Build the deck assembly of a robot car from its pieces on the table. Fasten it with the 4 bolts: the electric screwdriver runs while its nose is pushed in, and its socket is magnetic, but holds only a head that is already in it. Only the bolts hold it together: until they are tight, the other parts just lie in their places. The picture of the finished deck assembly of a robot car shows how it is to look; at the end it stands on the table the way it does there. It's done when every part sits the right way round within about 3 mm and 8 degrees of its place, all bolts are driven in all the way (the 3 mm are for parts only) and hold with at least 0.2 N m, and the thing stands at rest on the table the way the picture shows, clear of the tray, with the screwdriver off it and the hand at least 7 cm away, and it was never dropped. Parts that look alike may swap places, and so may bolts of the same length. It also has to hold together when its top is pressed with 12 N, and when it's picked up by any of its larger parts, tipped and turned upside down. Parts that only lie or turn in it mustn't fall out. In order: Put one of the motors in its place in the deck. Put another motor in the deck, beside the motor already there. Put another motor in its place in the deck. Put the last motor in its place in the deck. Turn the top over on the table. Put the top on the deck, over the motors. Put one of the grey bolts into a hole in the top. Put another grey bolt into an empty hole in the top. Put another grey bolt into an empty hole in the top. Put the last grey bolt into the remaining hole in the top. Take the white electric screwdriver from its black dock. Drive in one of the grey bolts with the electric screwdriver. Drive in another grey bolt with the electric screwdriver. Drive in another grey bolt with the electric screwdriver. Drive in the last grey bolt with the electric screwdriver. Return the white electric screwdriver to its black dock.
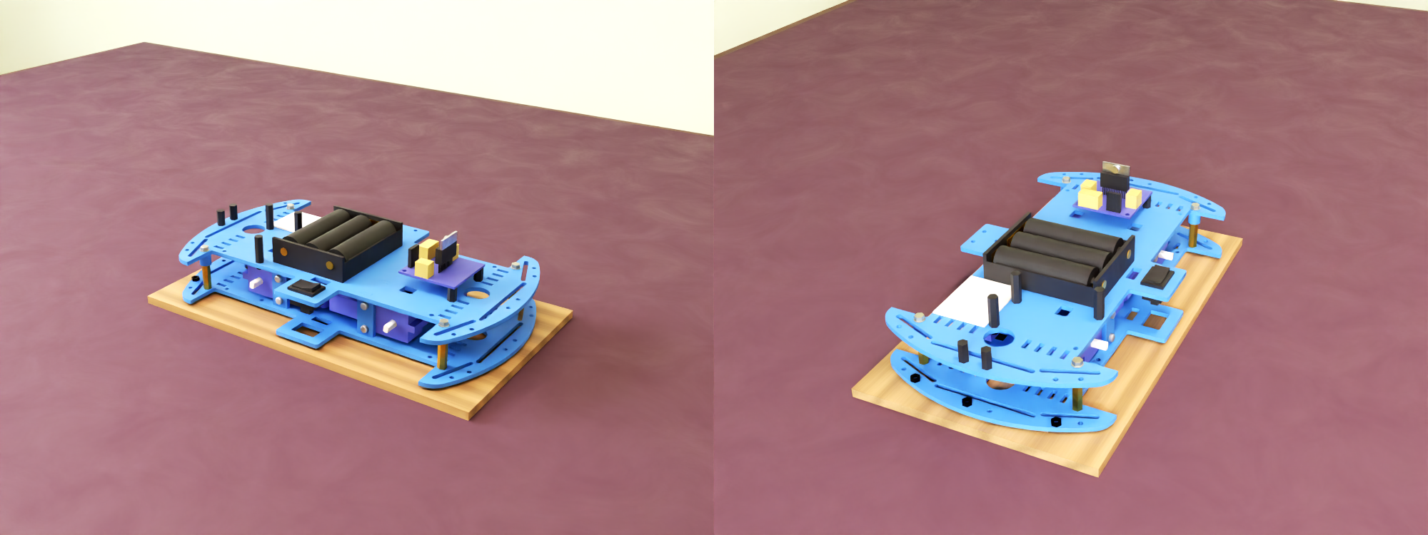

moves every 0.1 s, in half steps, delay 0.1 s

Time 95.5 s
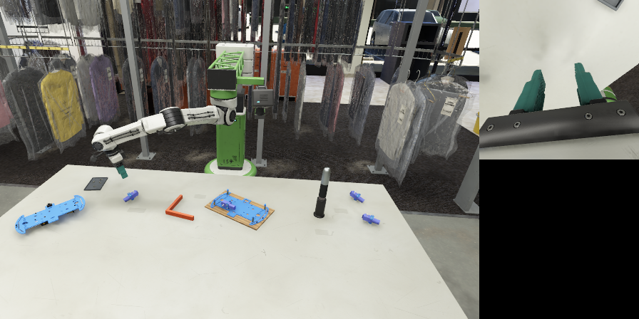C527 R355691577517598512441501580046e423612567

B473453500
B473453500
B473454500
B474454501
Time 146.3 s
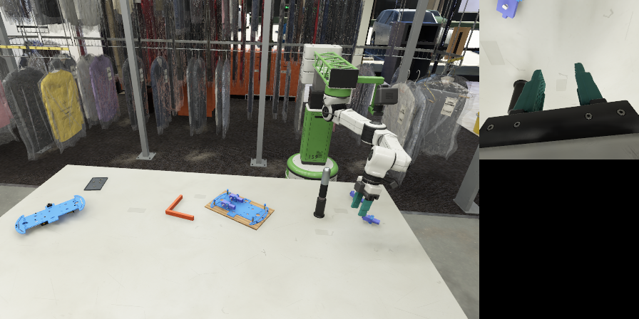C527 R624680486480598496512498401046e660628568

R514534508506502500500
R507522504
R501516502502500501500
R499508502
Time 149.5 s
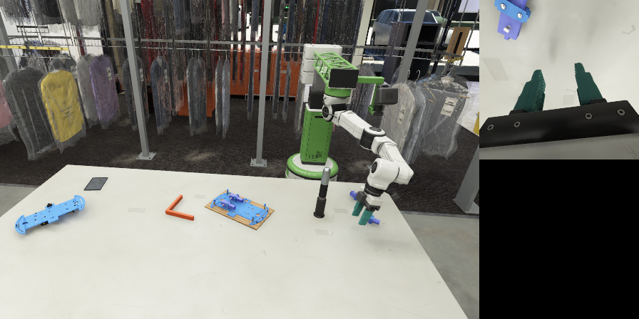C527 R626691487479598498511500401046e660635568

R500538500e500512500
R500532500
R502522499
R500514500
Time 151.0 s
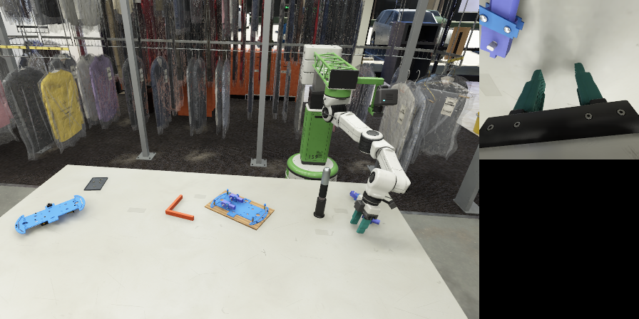C527 R626699487479598498511500401046e660638568

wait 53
R499494502
R500488500
R500484500
R498480501
R498478501
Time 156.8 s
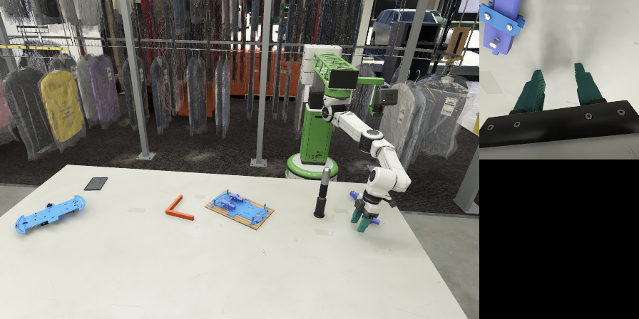C527 R626697487479598498511500401046e660636568

R500478500
R500482500
R500484500
R500490500
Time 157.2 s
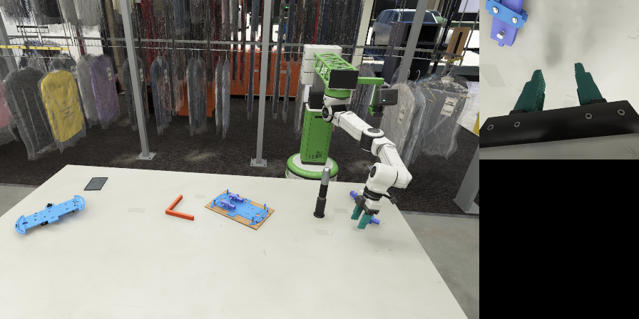C527 R626692487480598498511500401046e660634568

hold
hold
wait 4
B501500500
B504501500
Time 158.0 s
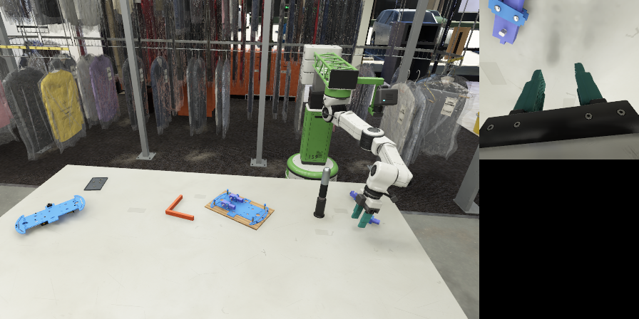C527 R626692487479598498511500401046e660634567

B508503500
B513505501
B518507501
B523508501
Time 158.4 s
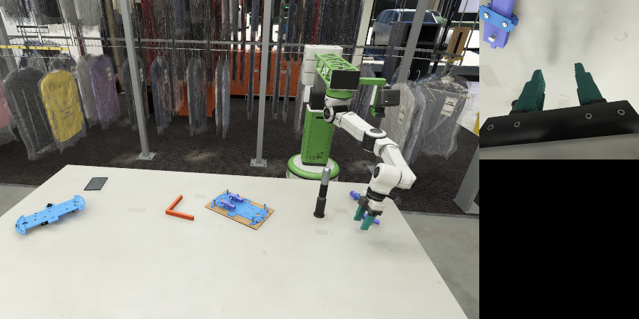C527 R628692481480598498511500401046e662634562

B527509501
B530510501
B533512501
B535512501
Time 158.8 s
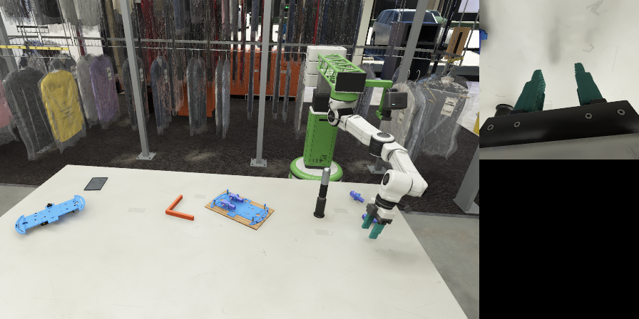C527 R632692467480598498511500401046e666634548

B536512501
B537513502
B537513502
B536513501
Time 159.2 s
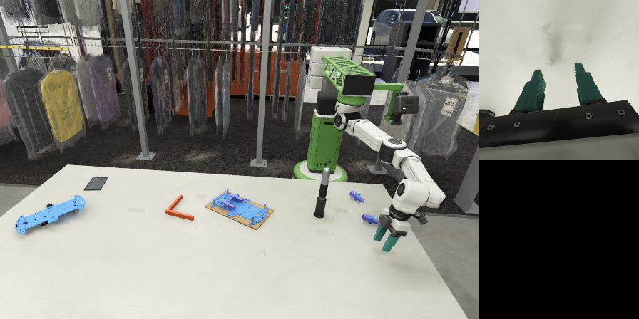C527 R637692450479598498512500401046e671634532

B535512501
B532511501
B529510501
B526509501
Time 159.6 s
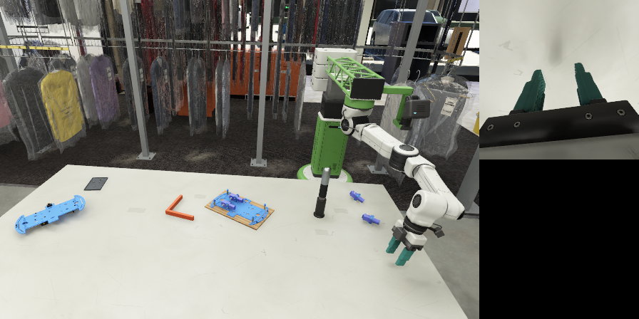C527 R641692436479598498512500401046e675634517

B522508501
B517506501
B512504501
B507502500
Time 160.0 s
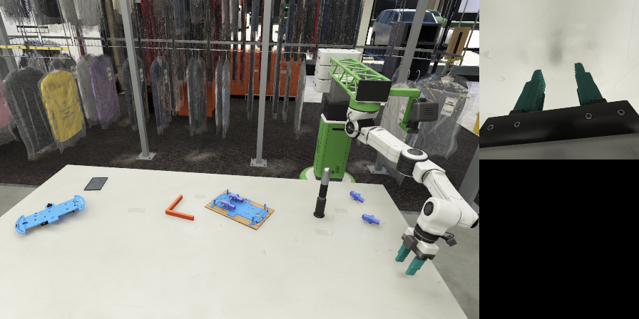C527 R644692428480598498512500401046e677634509

hold
hold
hold
hold
hold
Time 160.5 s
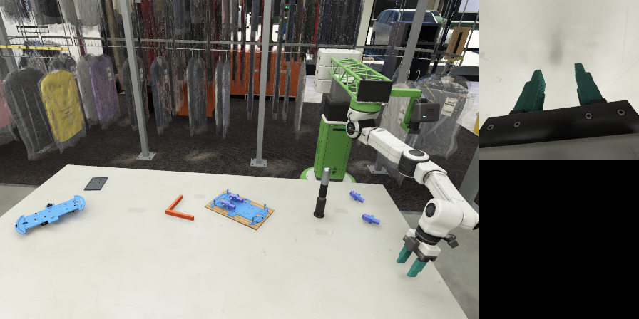C527 R644692427480598498512500401046e677634508

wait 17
R499498502
R500492508502498499500
R499482516506494495500
R499472531511490491500
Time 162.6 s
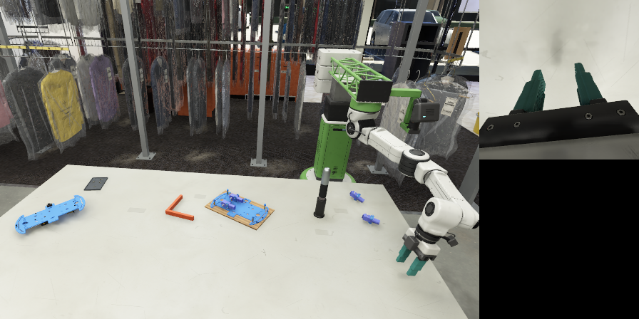C527 R644690429481598499514502401046e678633509

R497466543517486486500
R496458560522480482500
R494452574528476477500
R493452592532470470500
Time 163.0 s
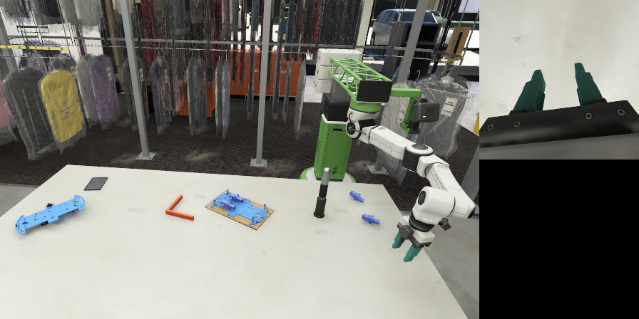C527 R643681441493599512529514405046e680627509

R491456606534466464500e501462504
R491464612533464460500
R488476614534464456500e489462503
R486492613533466454500e481458500
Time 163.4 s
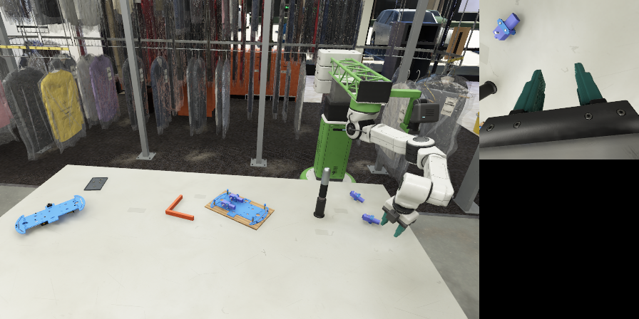C527 R641674464514592536557522421046e680619510

R490506610529468452500e477464501
R494522601524472455500e477478501
R497530587520476460500e480492498
R497534570516482469500
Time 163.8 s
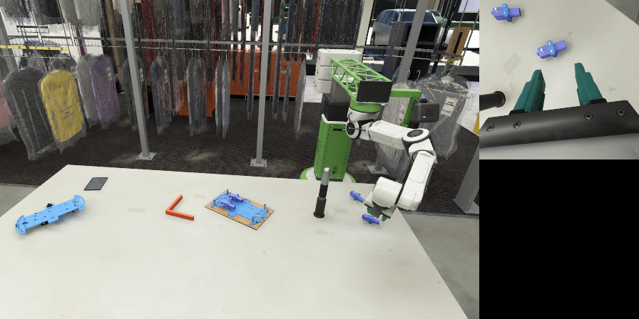C527 R639678485532577556578512439046e676613510

R498540554513488477500
R500538535509492484500
R500530521505494491500
R501520511501498496500
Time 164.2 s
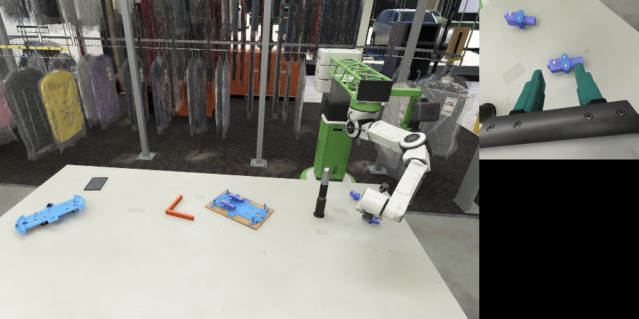C527 R639685493537568563583506445046e675618509

R503512505
hold
Re498494501
hold
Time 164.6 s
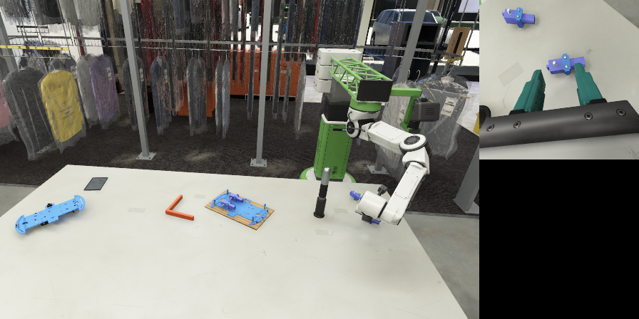C527 R639687494537568563583505445046e675619509

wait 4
R499500502
hold
hold
hold
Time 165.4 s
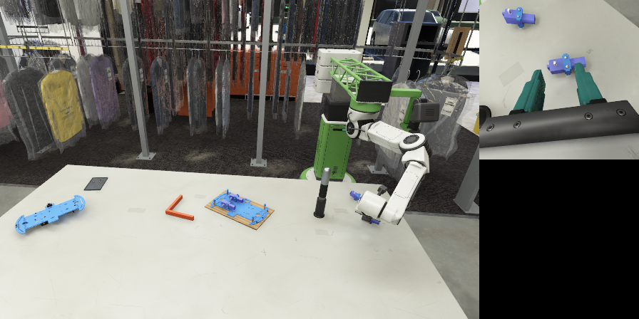C527 R639687494538568563583505445046e675619509

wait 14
R500500500
R500504500
R501508502
R504512507
R505516512
R506520514
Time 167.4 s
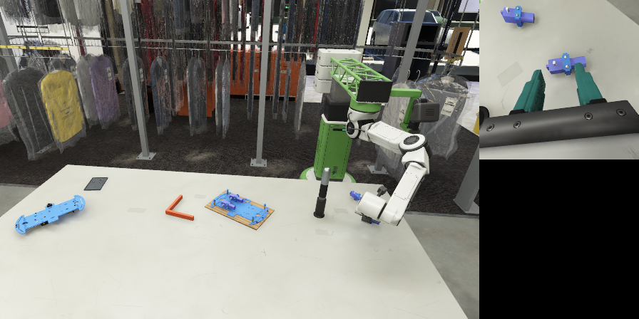C527 R640690495538568563583505445046e676620509

R507522517
R510518516
R509514513
R506508508
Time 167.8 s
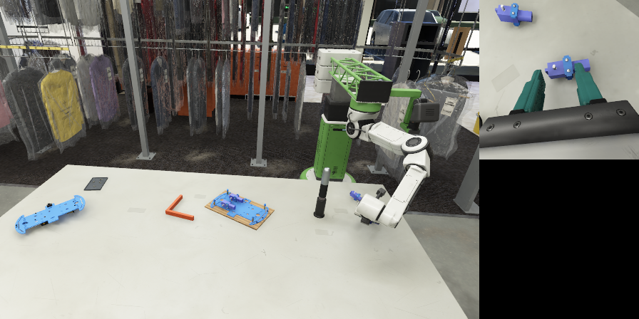C527 R641694498538568563583505445046e679622509

R503504505
R501502502
hold
R500500500500500500479
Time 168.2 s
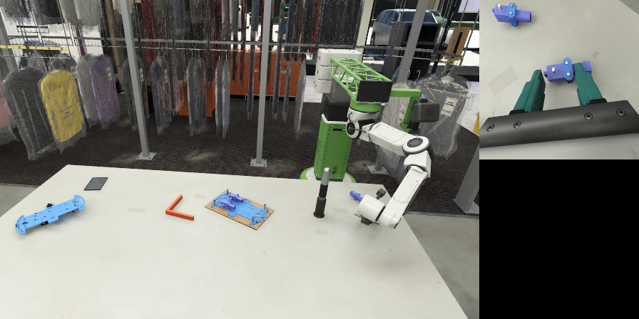C527 R642695499538568563583505445046e679622509

hold
hold
hold
hold
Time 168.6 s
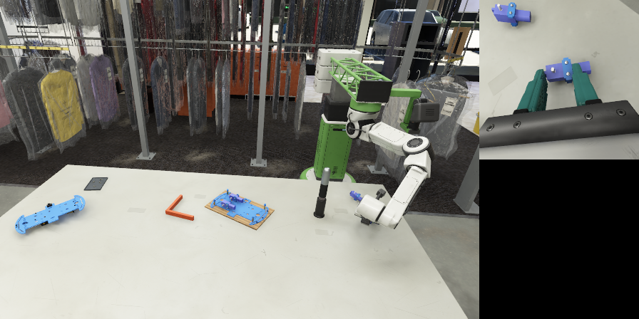C527 R642695499538568563583505445038e679622509

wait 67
R500496500
R499492502
R499484502
R500476500e499480502
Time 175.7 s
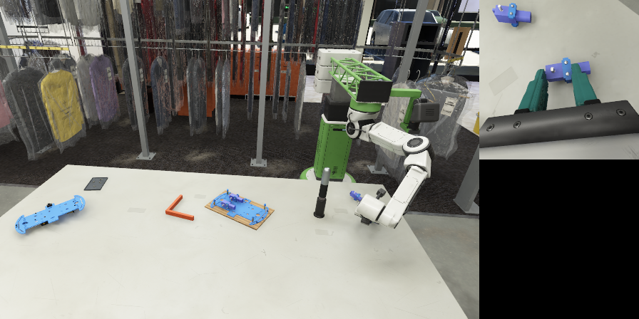C527 R642694499538568563583505445037e680621510

R501472498
R500472500
R500472500
R501472498
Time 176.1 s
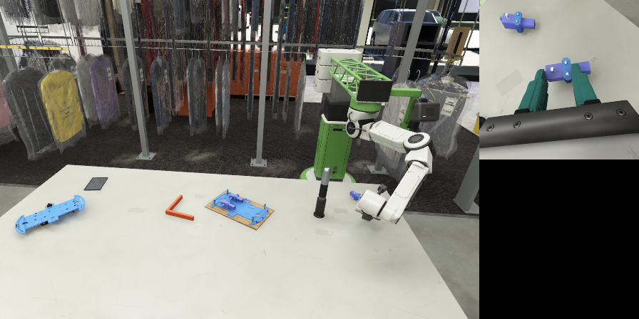C527 R642688499538568563583505445037e680617510

R500476500
R500482500
R500488500
hold
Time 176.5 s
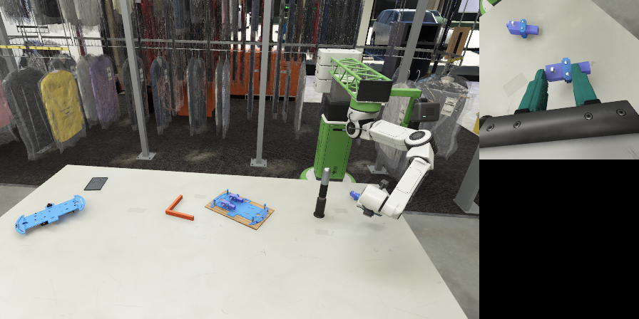C527 R642684499538568563583505445037e681615511

hold
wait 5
R499494502
R499486502e498482501
R500476500
